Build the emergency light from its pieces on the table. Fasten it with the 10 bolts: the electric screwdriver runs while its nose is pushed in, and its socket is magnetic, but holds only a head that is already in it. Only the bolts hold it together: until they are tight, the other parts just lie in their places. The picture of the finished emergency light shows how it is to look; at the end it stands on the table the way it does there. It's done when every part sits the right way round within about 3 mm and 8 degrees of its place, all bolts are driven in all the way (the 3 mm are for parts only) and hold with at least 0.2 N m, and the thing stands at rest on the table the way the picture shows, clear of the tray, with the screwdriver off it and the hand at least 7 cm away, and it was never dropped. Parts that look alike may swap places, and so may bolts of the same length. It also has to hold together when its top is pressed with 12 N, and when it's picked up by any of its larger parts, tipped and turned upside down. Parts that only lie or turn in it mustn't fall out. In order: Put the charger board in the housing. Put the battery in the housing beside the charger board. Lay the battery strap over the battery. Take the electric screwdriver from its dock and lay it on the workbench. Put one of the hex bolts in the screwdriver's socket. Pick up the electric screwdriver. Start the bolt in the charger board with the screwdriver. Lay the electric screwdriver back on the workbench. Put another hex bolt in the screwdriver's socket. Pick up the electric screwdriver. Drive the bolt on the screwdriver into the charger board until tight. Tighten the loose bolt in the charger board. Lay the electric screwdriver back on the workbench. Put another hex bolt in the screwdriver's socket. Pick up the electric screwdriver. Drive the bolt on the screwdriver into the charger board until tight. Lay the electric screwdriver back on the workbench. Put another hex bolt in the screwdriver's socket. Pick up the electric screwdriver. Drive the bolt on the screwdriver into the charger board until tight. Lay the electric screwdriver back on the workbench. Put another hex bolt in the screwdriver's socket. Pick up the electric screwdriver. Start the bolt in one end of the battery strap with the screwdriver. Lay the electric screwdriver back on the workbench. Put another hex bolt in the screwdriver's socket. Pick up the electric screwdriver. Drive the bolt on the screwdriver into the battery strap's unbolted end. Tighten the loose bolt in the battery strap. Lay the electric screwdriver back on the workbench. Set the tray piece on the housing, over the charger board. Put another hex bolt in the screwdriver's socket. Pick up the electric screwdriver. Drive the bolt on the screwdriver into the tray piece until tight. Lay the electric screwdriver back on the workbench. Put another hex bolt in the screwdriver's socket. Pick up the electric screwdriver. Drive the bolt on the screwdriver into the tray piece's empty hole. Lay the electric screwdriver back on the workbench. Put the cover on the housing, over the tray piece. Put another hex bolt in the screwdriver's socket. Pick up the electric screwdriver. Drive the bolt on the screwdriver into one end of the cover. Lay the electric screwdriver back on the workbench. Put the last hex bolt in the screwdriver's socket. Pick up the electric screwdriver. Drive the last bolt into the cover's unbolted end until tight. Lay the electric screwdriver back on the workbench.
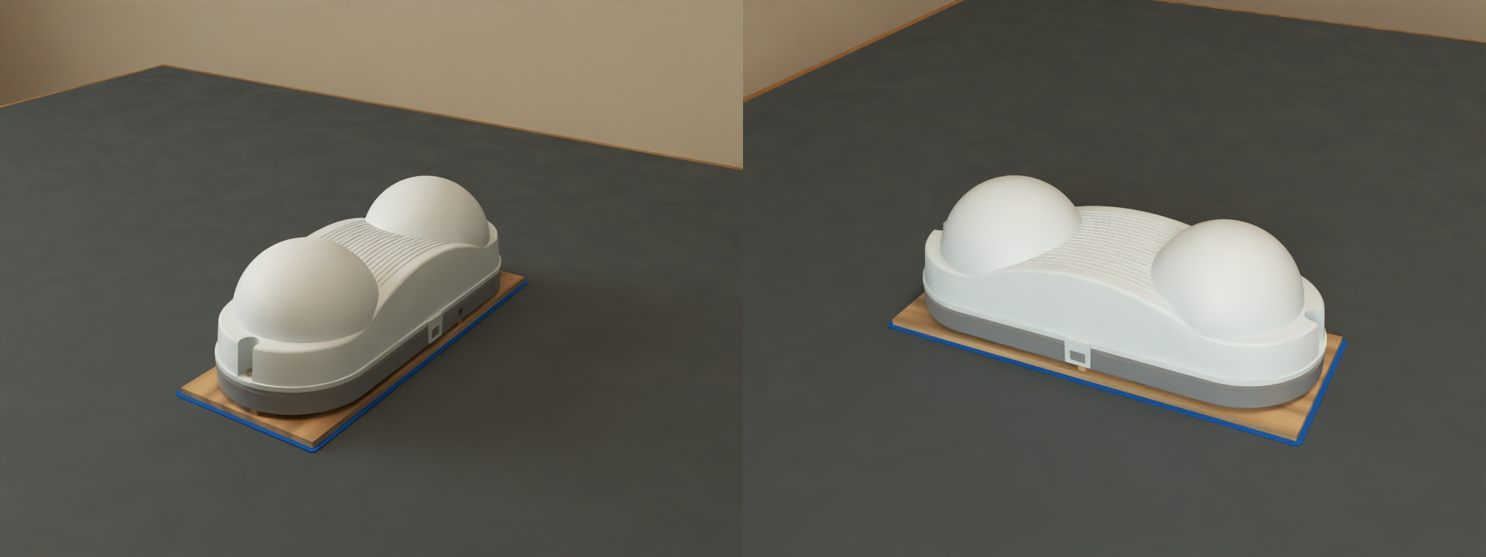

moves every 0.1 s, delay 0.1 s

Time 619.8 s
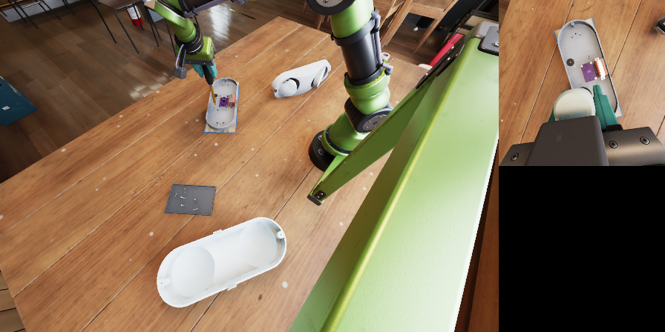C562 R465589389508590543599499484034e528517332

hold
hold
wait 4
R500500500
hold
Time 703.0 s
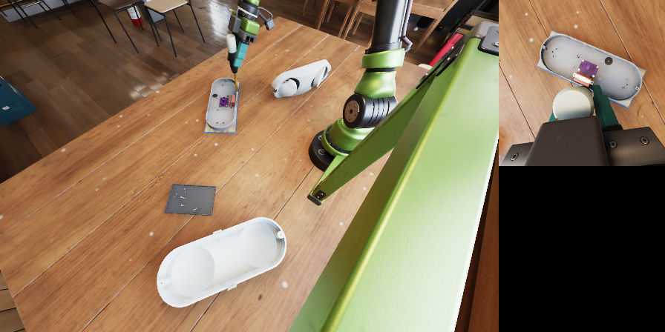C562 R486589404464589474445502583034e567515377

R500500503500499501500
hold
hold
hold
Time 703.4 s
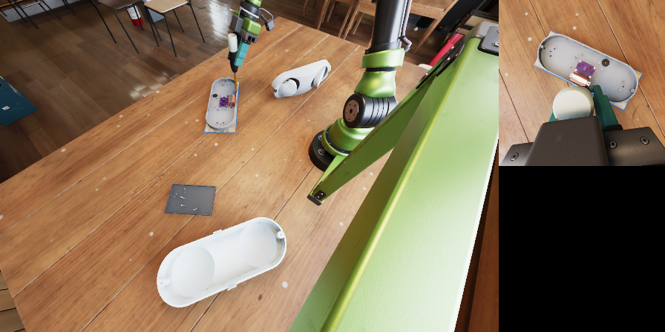C562 R486590406462588473443500582034e568515379

hold
hold
hold
hold
hold
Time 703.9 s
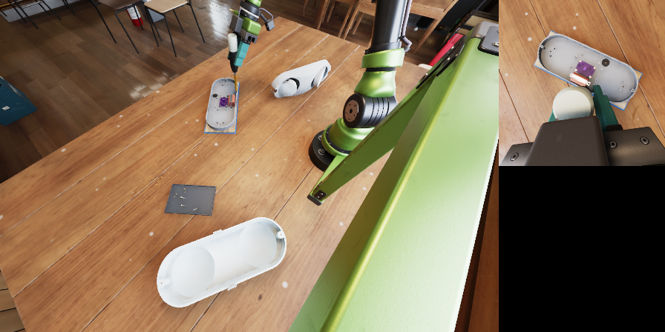C562 R486590406462588473443501582034e568515379

hold
hold
hold
hold
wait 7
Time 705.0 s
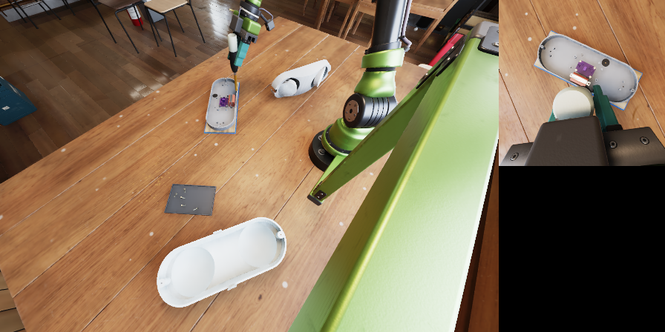C562 R486590406462588473443501582034e568515379

hold
hold
hold
hold
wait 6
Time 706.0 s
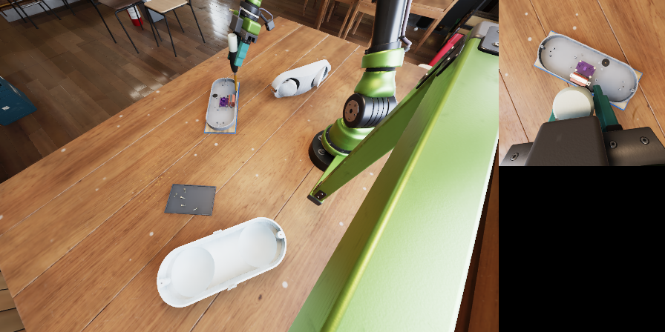C562 R486590406462588473443501582034e568515379

hold
hold
R497500500
R494501499
R491502499
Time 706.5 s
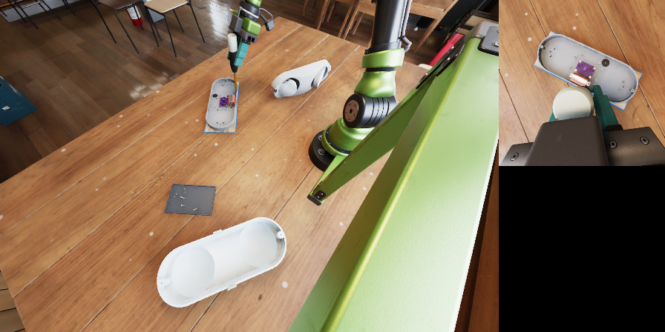C562 R485590406462588473443501582034e568516379

R489504499
R491507499
R494509500
R496508500
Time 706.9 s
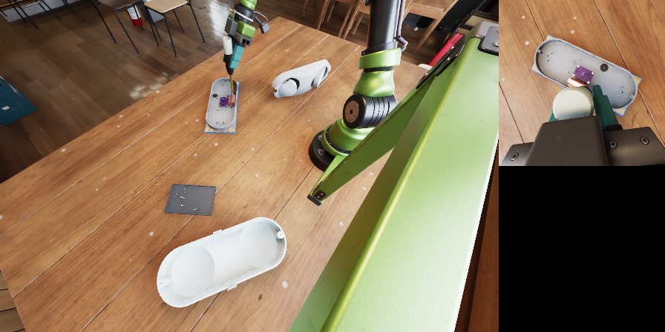C562 R481592405462588473443501582034e565517381

R498506500
R500503500
hold
hold
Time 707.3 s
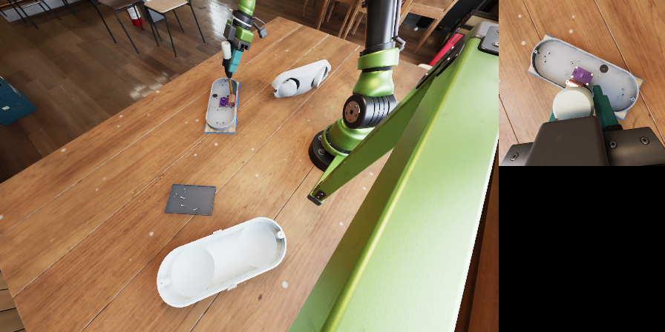C562 R480595405462588473443501582034e564519382

hold
hold
hold
hold
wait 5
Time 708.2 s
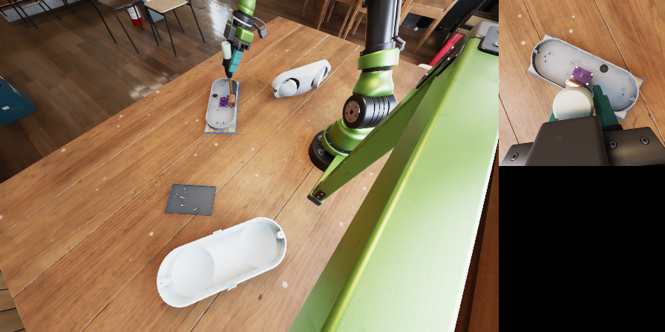C562 R480595405462588473443501582034e564519382

hold
hold
hold
hold
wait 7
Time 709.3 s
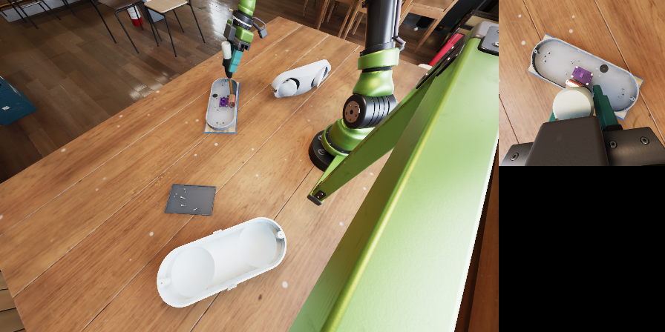C562 R480595405462588473443501582034e564519382

hold
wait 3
R500500500
R500501500
R501501499
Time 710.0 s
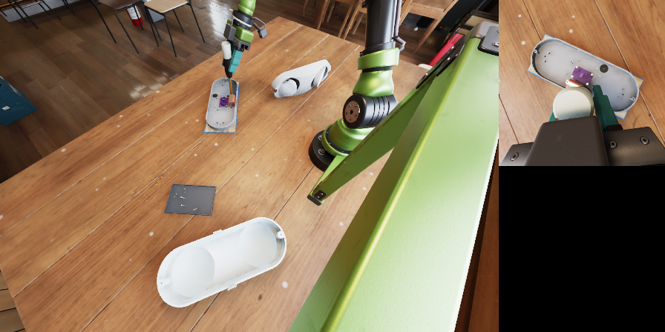C562 R480595405462588473443500582034e564519382

R501502499
hold
R501502500
R501502500
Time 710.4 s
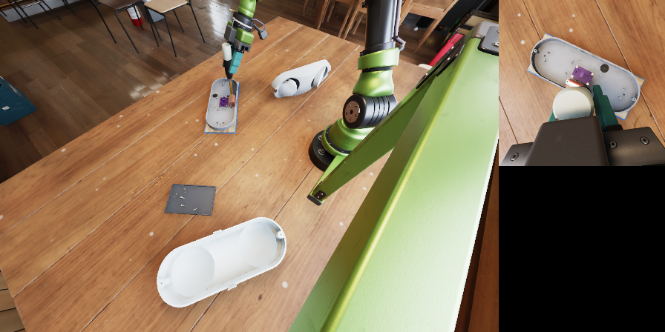C562 R480596405462588473443500582034e564519382

R501502500
R500502500
R500502501
R500501501
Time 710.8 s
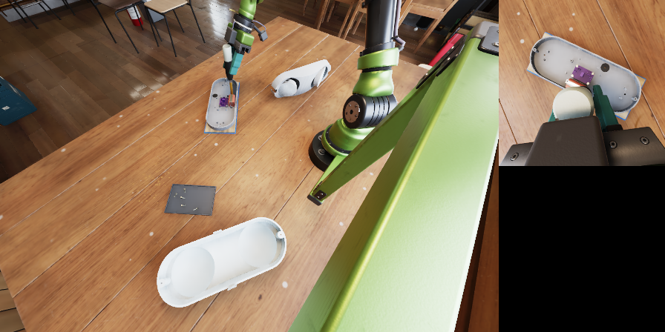C562 R480597405462588473443501582034e564519383

hold
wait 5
R500502500
R500503500
hold
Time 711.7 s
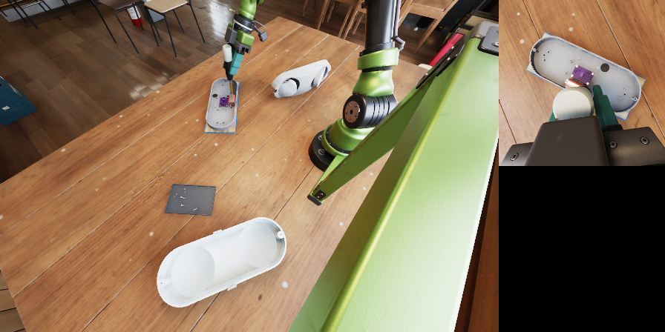C562 R480597405462588472443501582034e564519383

R500502499
hold
hold
R500502500
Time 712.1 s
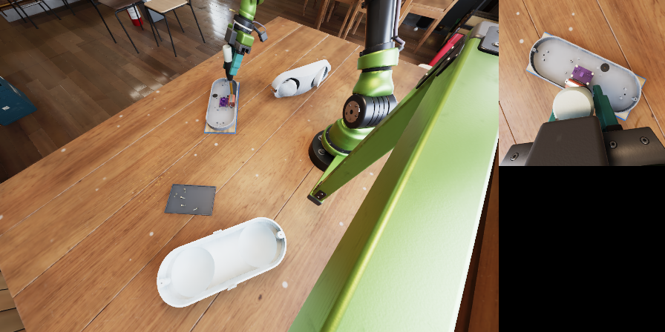C562 R480598405461588473443501582034e564519383

hold
hold
hold
R500503500
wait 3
R500503499
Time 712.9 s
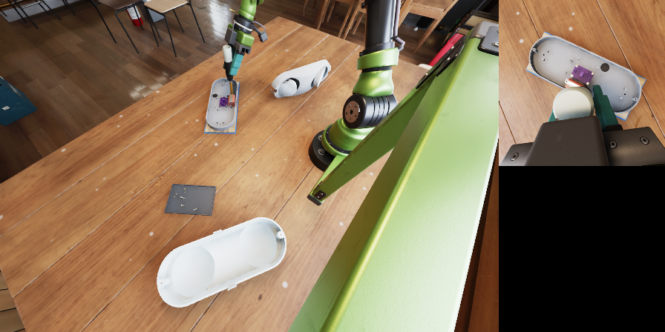C562 R480598405462588473443501582034e564519383

hold
R500503499
hold
hold
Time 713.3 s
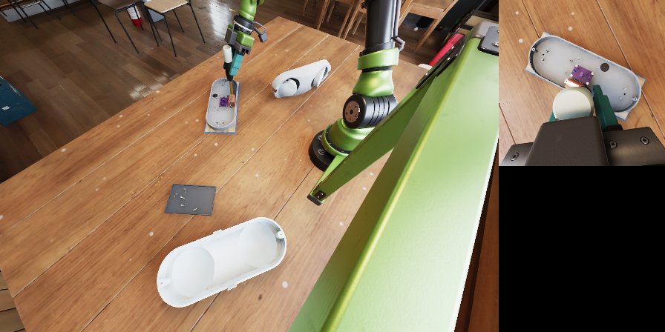C562 R480598405461588473443500582034e564519383

R500503499
hold
hold
hold
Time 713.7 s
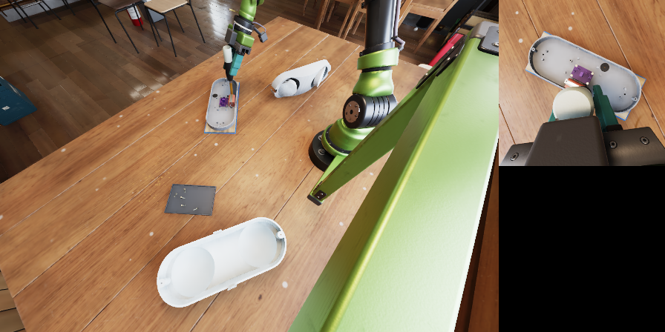C562 R480598405461588473443500582034e564519383

hold
R500502499
hold
hold
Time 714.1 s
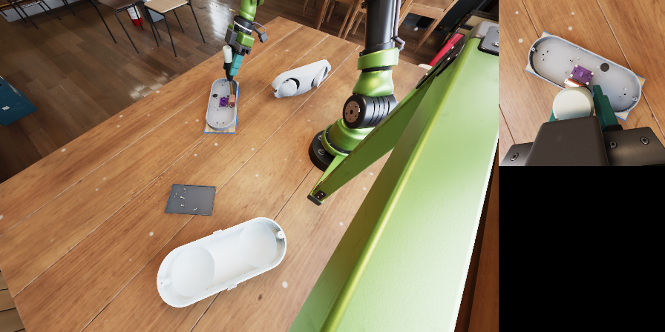C562 R480598405461588473443500582034e564519383

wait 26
R500500499
R500493499
R500485498
R499475497499501499500
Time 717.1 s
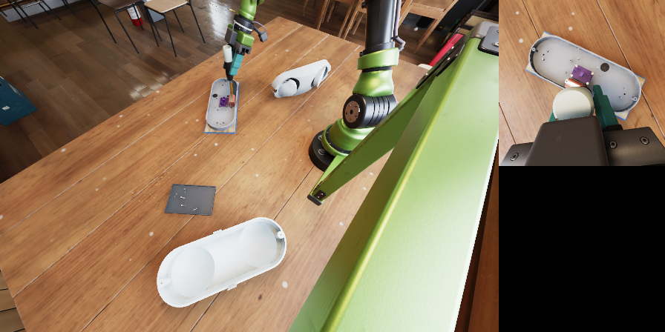C562 R481597405461588473443500582034e565519383

R499473494500502497500
R500480487500504493500
R500490479499507489500
R501503471499510484500
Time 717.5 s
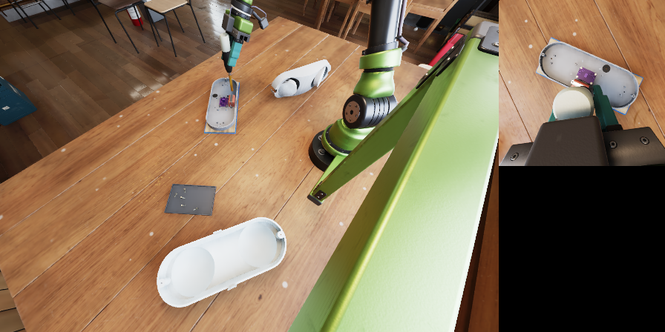C562 R480587402466590474446504584034e564515377

R501512464499512480500
R502517461499514478500
R503518459499514477500
R503517457499514477500
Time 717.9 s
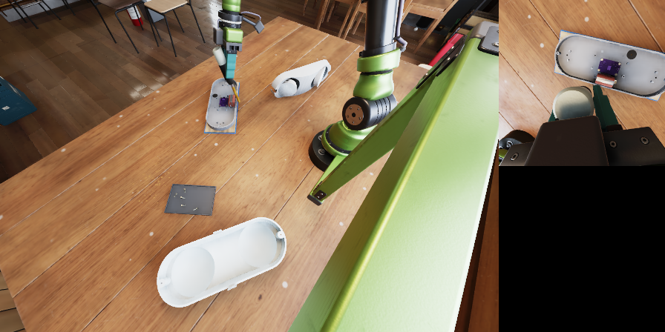C562 R481592387489597476465518592034e555513370

R502516456499514477500
R501516456499514476500
R501515456499515476500
R501514455499515477500
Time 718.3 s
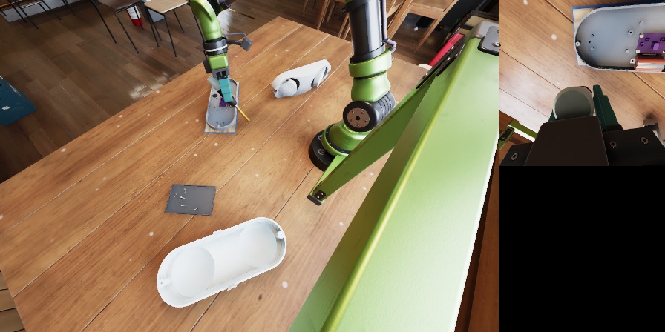C562 R482600367519595474495527596034e542517367

R501514455498514478500
R502514455498514477500
R502513455499514477500
R501514455499514477500
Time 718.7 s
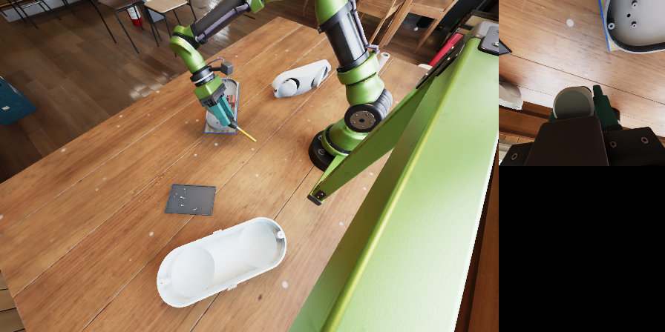C562 R483606347545582465526525593034e527526363

R500514456499514477500
R500514457499514478500
R500513460499513480500
R500513466499511484500
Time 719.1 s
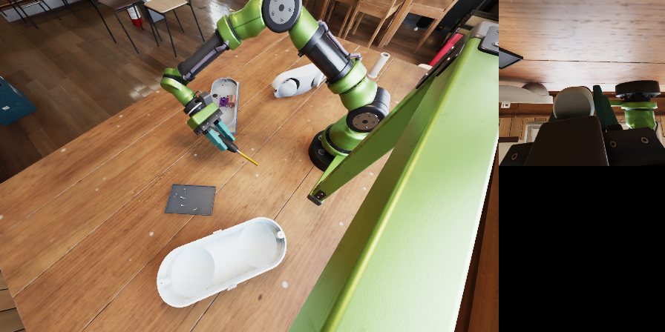C562 R483613327562562453552512585034e515538359

R499513473499508488500
R499515483499505492500
R500518490499503495500
R500520495500502498500
